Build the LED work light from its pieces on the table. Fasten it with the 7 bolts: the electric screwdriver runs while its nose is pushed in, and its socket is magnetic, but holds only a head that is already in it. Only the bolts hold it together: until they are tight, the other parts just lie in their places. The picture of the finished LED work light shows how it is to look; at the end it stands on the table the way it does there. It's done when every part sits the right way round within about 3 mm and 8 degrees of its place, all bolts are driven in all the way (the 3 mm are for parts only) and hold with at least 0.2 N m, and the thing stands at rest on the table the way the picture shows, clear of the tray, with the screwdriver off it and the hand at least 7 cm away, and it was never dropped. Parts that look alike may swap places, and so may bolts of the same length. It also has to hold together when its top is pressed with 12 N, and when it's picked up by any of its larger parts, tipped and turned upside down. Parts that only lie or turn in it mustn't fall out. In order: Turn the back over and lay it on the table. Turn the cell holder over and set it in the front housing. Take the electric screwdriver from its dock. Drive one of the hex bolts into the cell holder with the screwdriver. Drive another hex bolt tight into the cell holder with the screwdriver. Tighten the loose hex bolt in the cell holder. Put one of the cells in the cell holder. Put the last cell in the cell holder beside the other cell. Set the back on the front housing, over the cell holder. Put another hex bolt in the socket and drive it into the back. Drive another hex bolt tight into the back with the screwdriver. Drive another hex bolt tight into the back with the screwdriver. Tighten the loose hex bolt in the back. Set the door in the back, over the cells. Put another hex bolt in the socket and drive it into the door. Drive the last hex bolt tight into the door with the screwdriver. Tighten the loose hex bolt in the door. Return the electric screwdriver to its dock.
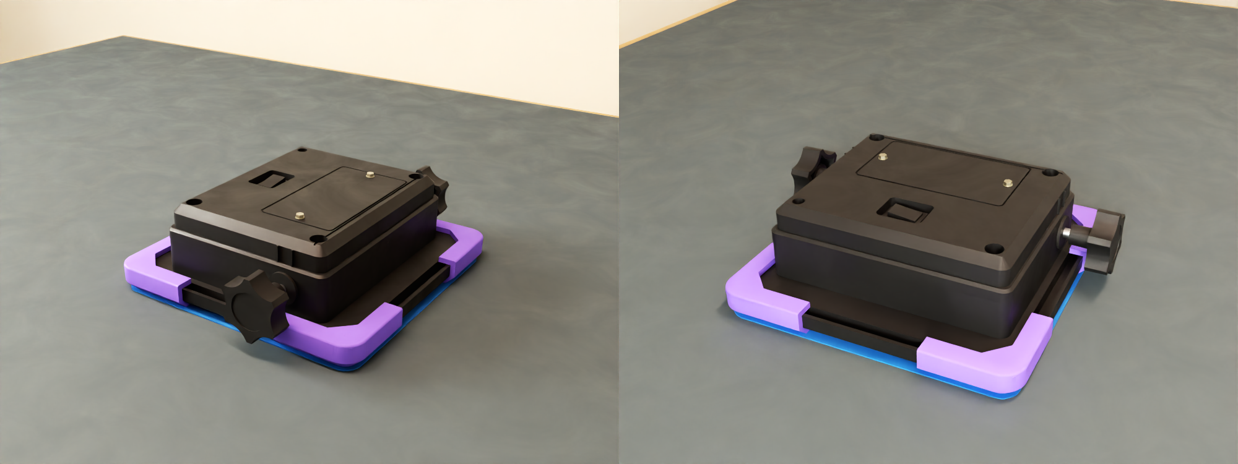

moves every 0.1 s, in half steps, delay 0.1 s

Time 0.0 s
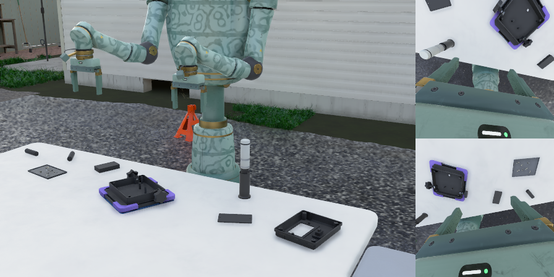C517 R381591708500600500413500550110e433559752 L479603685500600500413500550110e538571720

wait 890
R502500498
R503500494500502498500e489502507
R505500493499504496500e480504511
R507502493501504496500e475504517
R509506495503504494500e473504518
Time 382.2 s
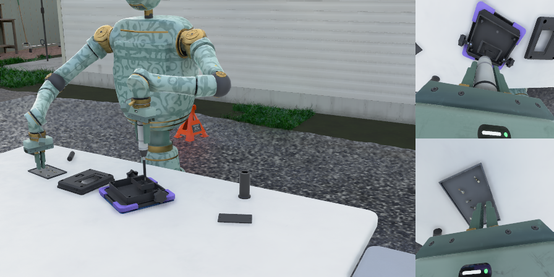C517 R318678734499600502428501431008e321598802 L437629670500600500430500571034e506581692

hold
hold
hold
hold
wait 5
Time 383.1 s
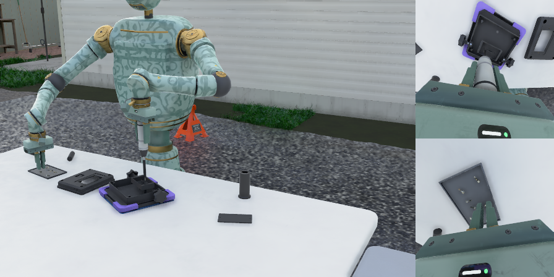C517 R318678734499600502428501431008e321598802 L437629670500600500430500571034e506581692

hold
hold
hold
hold
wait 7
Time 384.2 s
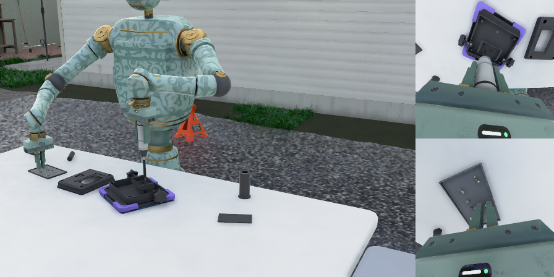C517 R318678734499600502428501431008e321598802 L437629670500600500430500571034e506581692

hold
hold
hold
hold
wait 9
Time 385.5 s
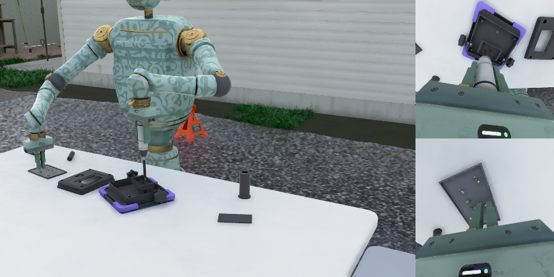C517 R318678734499600502428501431008e321598802 L437629670500600500430500571034e506581692

hold
hold
hold
hold
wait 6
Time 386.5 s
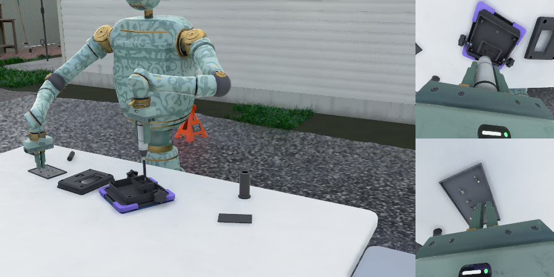C517 R318678734499600502428501431008e321598802 L437629670500600500430500571034e506581692

hold
hold
hold
hold
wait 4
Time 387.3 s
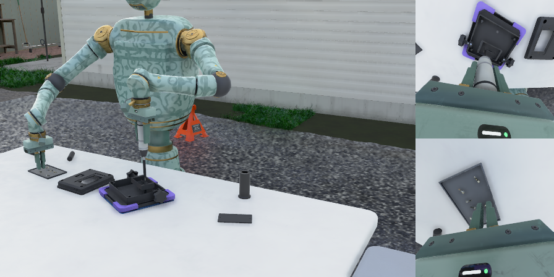C517 R318678734499600502428501431008e321598802 L437629670500600500430500571034e506581692

hold
hold
hold
hold
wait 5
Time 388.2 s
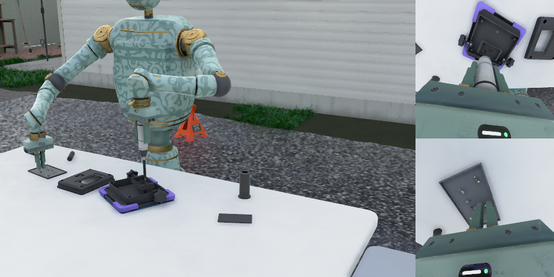C517 R318678734499600502428501431008e321598802 L437629670500600500430500571034e506581692

hold
hold
hold
hold
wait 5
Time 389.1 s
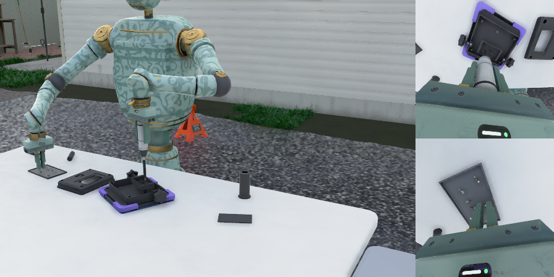C517 R318678734499600502428501431008e321598802 L437629670500600500430500571034e506581692

hold
hold
hold
hold
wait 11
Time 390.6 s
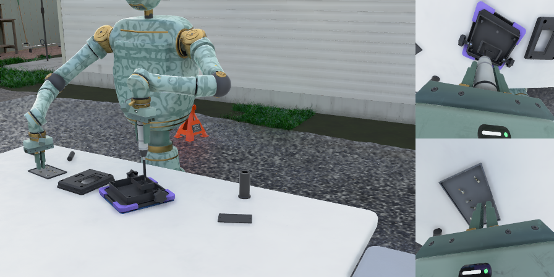C517 R318678734499600502428501431008e321598802 L437629670500600500430500571034e506581692

hold
hold
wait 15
R497502504 L500498502
R490508513 L500506502
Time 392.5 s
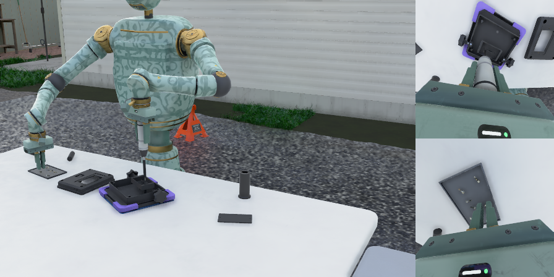C517 R318678734499600502428501431008e321598802 L437629670500600500430500571034e506581692

R483514520 L502514502e499516506
R483516520 L502516500
R488516514 L502516500
R493514507 L502514500
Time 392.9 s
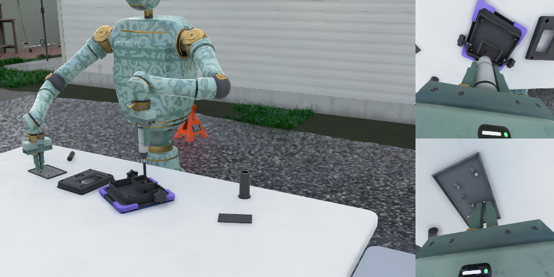C517 R315681738499600502428501431008e320599804 L437632670500600500430500571034e506584693

R499512504 L502512500
L502508500
L500506500
R500500502 L500506500
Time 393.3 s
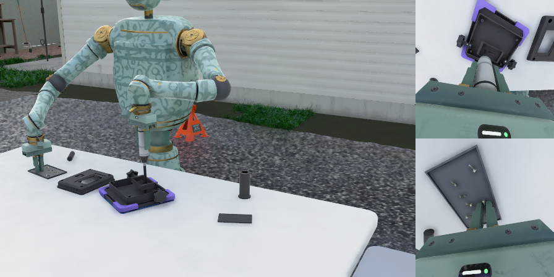C517 R315683738499600502428501431008e321600804 L437635670500600500430500571034e506585693

L500506500
L500506500
hold
hold
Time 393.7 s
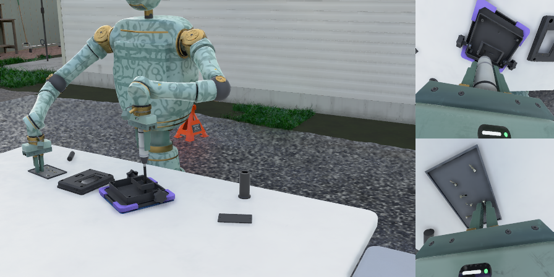C517 R315683738499600501428501431008e321600804 L437636670500600501430499571034e505585693

L500504500498500500500
hold
hold
hold
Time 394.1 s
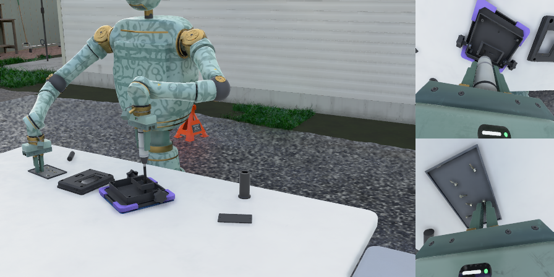C517 R315683738499600501428501431008e321600804 L437636670500600500430500571034e505585693

hold
hold
hold
R500500500500502502492
hold
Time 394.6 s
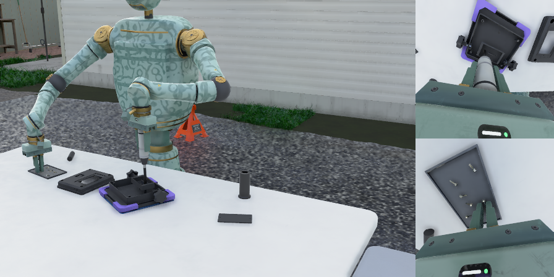C517 R315683738499600502428501431008e321600804 L437636670500600500430500571034e505586694

R500500500500500500500
hold
hold
hold
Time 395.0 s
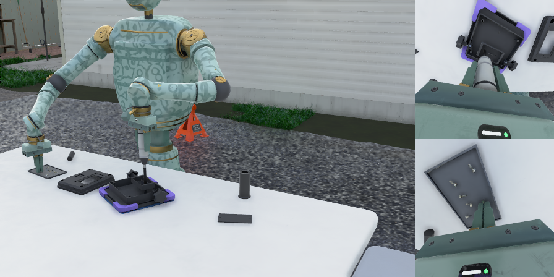C517 R315683738499600502427500431002e321600804 L437636670500600500430500571034e505586694

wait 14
R502488502
R502472502 L498500502
R500454502 L498502502
R500442500 L498506502
R506434497498500498500 L500510502
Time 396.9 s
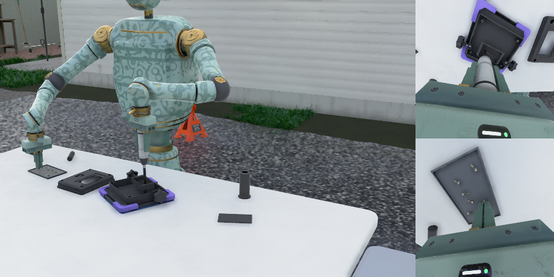C517 R315676739499600501427500431002e318596807 L437637670500600500430500571034e505586693

R517430492497498494500 L500512502
R546444486490494483500 L500512502
R580468477482490471500
R603488472477488464500
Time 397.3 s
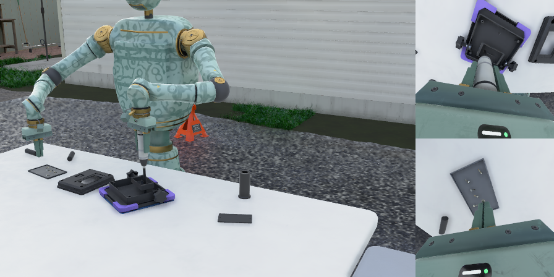C517 R321664736507600496429502429002e315594810 L437638670500600499430501571034e505587694

R610492467475488460500 L502508500
R610490465475488460500
R610488465473488460500 L504506503
R610488467473488460500
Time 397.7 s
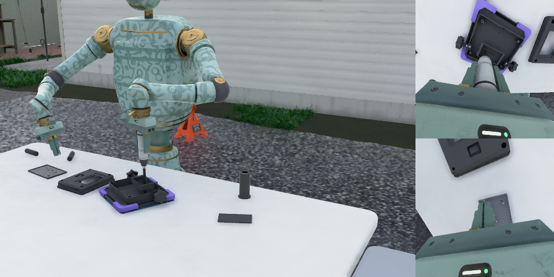C517 R344662730534592481437507422002e319599811 L437638670500600499430501571034e505587694

R607488468473488460500 L501506504
R610490467473488460500 L500506502
R610492467473488462500
R607490468473488462500
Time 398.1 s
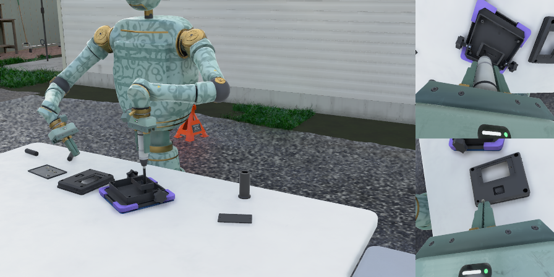C517 R367659723560574469447508416002e326608810 L437638670500600499430501571034e505587694

R603488472473488460500 L502506500
R601486474475488460500
R603486474475488462500
R601488474475490464500 L502504502
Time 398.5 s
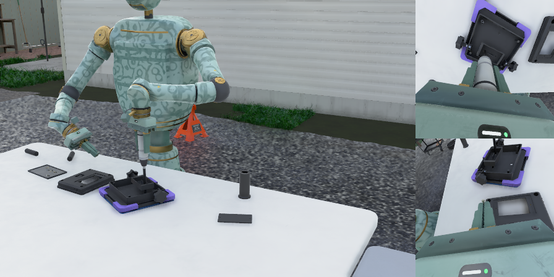C517 R388657717581547465457506410002e339617806 L437638670500600499430500571034e505587694

R593490472478492467500
R574490476482492473500 L502502502
R553490483486494482500
R529494492493496489500
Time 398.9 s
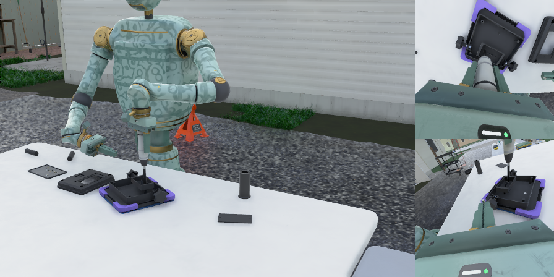C517 R406655712591523465464500407002e353622800 L437638670500600499430500571034e505586694

hold
R502498500
hold
hold
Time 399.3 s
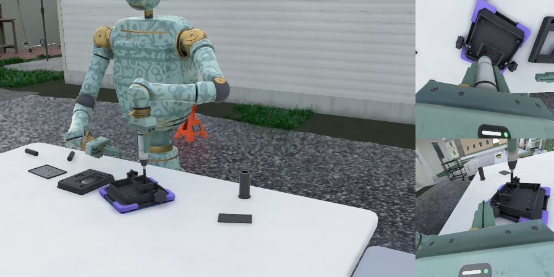C517 R408654711592519466465500406002e354622799 L437638670500600499430500571034e505586694

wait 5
L502502502
L500494502
L500480502
L500458502
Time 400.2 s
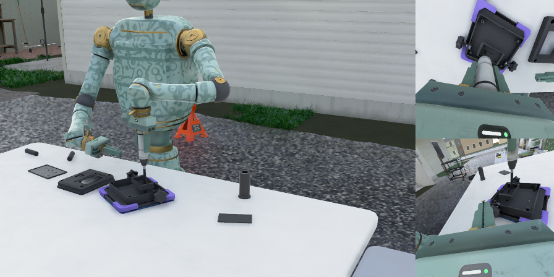C517 R408654711592519466465500406002e354622799 L437637670500600500430500571034e505586693

R500500502498500500500 L500436500
L498418498
L492408503500496500500
L479412523500490500500
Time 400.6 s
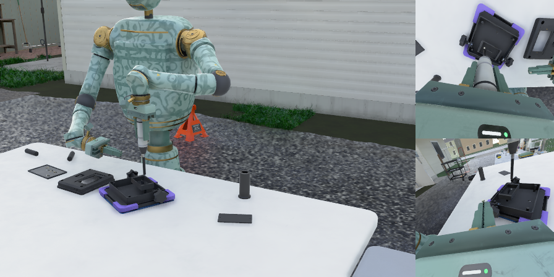C517 R408654711592519466465499406002e354622799 L436621670500600500429500571034e505577690

L461428547500484500500
R500498502 L450456568500476500500e460474482
L445478579500470500500
L442490581500468500500
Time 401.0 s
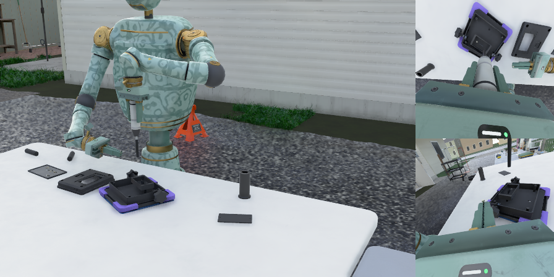C517 R408654711592519466465499406002e354622799 L427611682500600499419501558034e498570686

L442492581500468502500
L442492583500470502500
L442492583500470502500e430488496
L445496577500472500500
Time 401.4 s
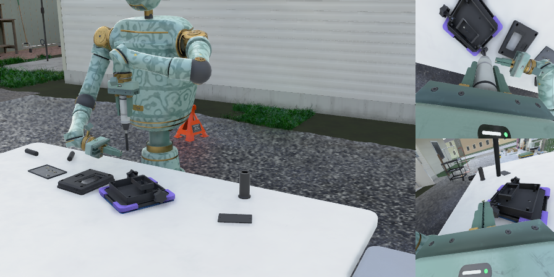C517 R408654711592519466465499406002e354622799 L415610699500600498408501538034e484566684

L454504566502476500500
L472512541502484502500
L487514518
L497510506500498500500
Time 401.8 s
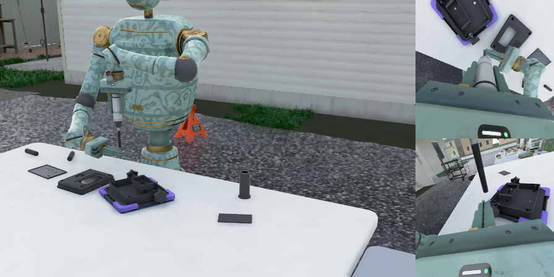C517 R408654711592519466465499406002e354621799 L408613709500600499404500527034e475567684

L500502502
hold
hold
hold
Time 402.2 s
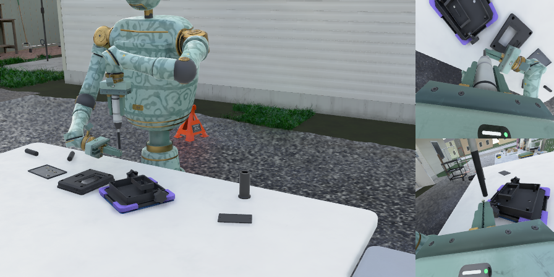C517 R408654711592519466465499406002e354621799 L408613709500600499404501526034e475567685

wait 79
L500498502
L499500506
L501504508
L503506508
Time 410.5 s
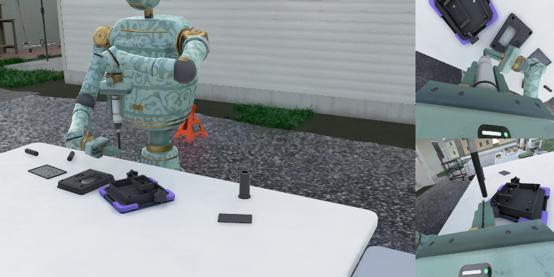C517 R408654711592519466465499406002e354621799 L408614710500600499404501526034e475567685

L505508507
L503506506
L499506504
L498506502
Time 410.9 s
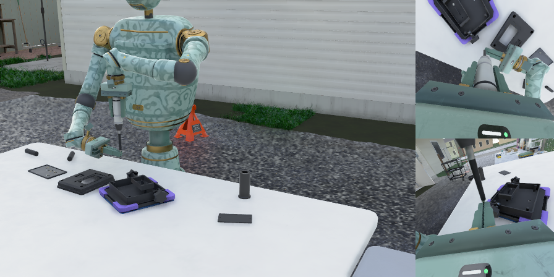C517 R408655711592519466465499406002e354621799 L408616711500600499404501526034e475568685

L500506502500508500500
L500504502500528502500
L502502502500544502500e503524505
L502500502500554500500
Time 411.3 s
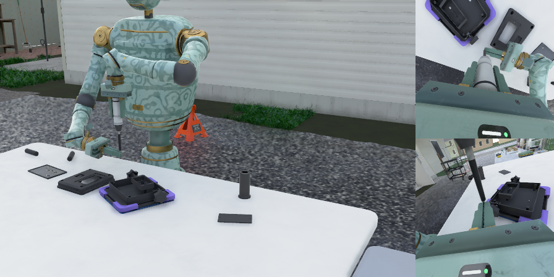C517 R408655711592520466465499406002e354622799 L408616711500600499410500543034e475570685

L500500502500556500500
L500500502500556500500
L502502502500554500500e501526508
L502502502500556500500
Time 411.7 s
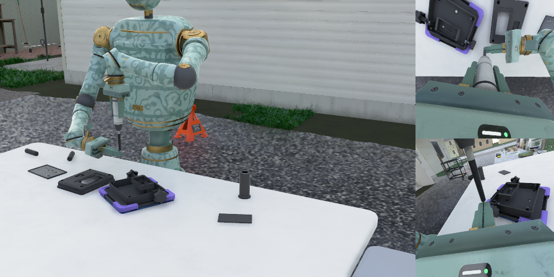C517 R408654711592519466465499406001e354622799 L408616711499600499433500575034e475574686

L502502502500556500500
L500502502500556500500
L500502502500556500500
L500502502500556500500e499524510
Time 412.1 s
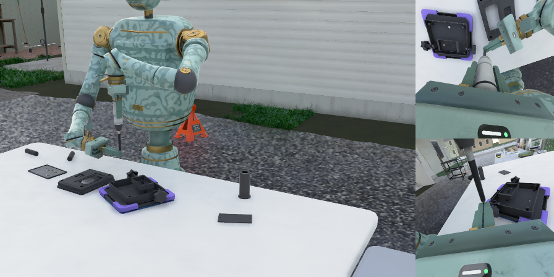C517 R408654711592519466465499406001e354622799 L408616711499600499468500595034e475577687

L502502502500556500500
L502502502500556500500
L502502500500540500500
L500504500500506500500
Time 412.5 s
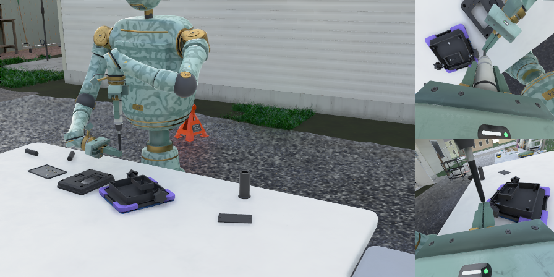C517 R408654711592519466465499406001e354621799 L408616711499600500504500600034e475581689

L500502500500482500500
L500502500500484500500
hold
hold
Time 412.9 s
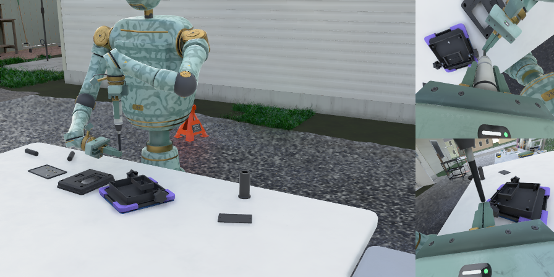C517 R408655711592519466465499406001e354621799 L408616711499600500496500600034e475580688

hold
hold
hold
hold
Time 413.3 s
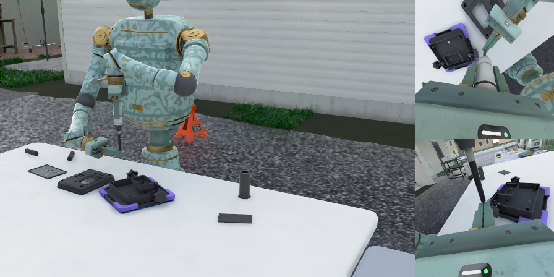C517 R408654711592519466465499406001e354621799 L408616711499600500496500600034e475580688

hold
hold
hold
hold
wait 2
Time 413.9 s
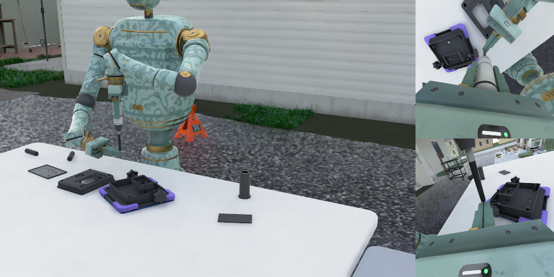C517 R408654711592519466465499406001e354621799 L408616711499600500496500600034e475580688

hold
L504500501
L504498501
L504498501500484500500e500502500
L502498500498464498500
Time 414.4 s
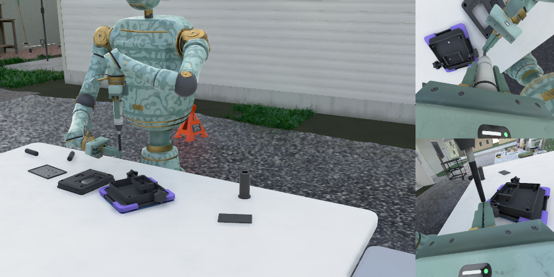C517 R408654711592519466465499406002e354622799 L408616711498600500491500600034e475580688

L502500500500450498500
L500498500500444500500
L502498502498444500500e501484494
L502498502498448500500
